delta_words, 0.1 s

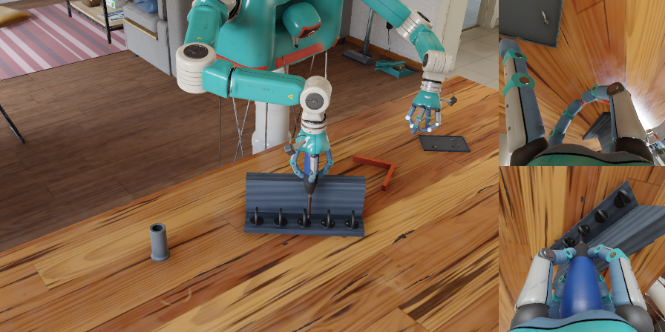R 151 767 1164, 0 100 0, -3 0 100, 28, tips 0 -20 123, 20 0 122, 0 21 123, -21 0 122. L 527 851 1525, -16 94 -31, 86 -2 -52, 4, tips 0 9 111, 95 0 110, 0 -9 111, -92 0 112. Base. Camera 1702, 0 54 84, 100 0 0

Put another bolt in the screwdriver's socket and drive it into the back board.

R right 1 up 1 tipaway 0 close 15t500532477i459502465m501458465r540503467 L right 30 down 7 away 12 tipaway 7 ccw 21 tipleft 4 open 1t500500500i502500498m500500500r496500496 B500500500
